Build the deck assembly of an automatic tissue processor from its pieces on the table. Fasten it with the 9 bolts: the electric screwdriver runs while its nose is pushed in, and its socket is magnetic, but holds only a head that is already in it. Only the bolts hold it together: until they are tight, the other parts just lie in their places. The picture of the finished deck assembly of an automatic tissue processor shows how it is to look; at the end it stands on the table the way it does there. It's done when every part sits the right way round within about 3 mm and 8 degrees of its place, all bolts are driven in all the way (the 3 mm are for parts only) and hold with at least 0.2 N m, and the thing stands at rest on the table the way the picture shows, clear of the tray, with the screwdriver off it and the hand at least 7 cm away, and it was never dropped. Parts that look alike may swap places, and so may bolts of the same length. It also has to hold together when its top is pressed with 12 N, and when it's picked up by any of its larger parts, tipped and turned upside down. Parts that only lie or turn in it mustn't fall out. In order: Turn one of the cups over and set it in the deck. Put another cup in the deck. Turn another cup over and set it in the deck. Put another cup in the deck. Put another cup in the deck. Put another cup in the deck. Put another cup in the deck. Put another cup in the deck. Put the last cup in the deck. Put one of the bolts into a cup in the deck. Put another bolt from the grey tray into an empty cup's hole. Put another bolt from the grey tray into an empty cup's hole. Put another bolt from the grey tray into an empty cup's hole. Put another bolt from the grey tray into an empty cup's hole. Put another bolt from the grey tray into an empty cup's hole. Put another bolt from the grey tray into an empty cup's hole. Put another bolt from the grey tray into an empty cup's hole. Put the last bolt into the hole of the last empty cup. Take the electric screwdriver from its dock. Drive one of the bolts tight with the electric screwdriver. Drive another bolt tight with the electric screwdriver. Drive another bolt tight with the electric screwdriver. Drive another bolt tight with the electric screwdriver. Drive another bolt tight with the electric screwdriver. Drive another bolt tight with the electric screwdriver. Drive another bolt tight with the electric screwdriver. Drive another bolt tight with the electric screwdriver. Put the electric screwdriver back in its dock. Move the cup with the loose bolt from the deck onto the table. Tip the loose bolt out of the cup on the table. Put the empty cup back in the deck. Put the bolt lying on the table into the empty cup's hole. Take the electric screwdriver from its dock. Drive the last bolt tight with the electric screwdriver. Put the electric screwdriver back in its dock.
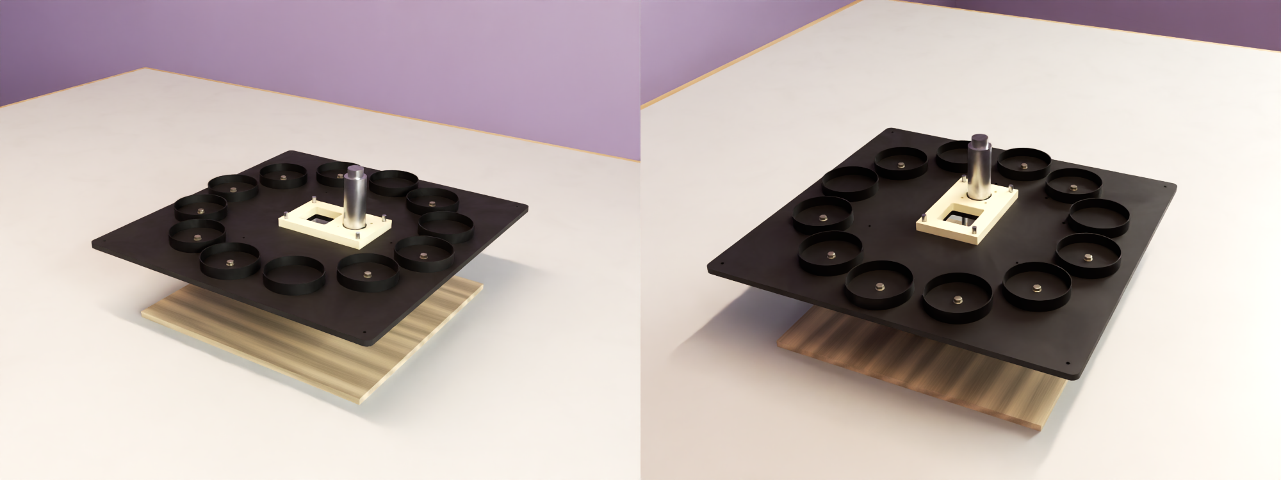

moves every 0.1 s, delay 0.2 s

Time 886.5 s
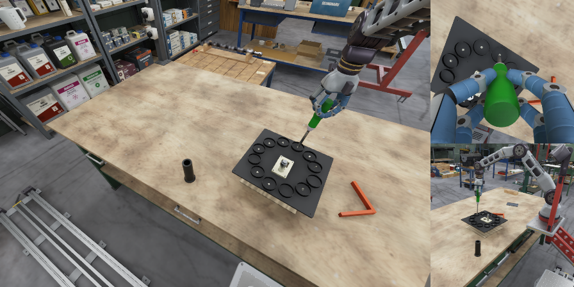C548 R594601376495600501600505495011t521486644i518513645m482504641r482495642e572498294 E530548

R500499500
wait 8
R500500501
hold
R500501500
hold
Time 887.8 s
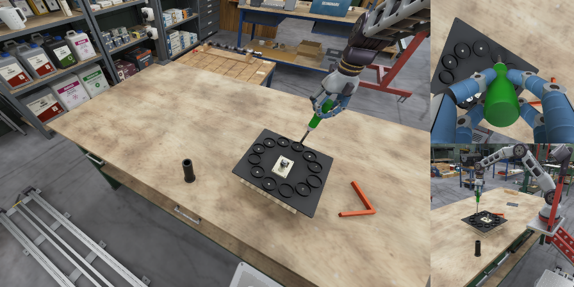C548 R594601377495600502600505495011t521486644i518513645m482504641r482495642e572498294 E530548

R500500500
R500500500
R500501500
R500501500
hold
